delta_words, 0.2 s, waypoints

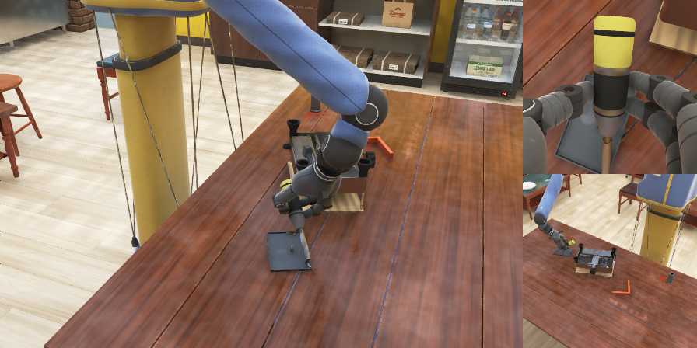R 86 658 1022, -29 83 49, 93 12 34, 31, tips 0 -27 176, 15 27 178, -15 27 178. Base. Camera 757, 0 48 87, 100 -1 0

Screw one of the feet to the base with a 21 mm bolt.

R right 1 down 1 close 15t500520492i500482494m500482494 B500500500
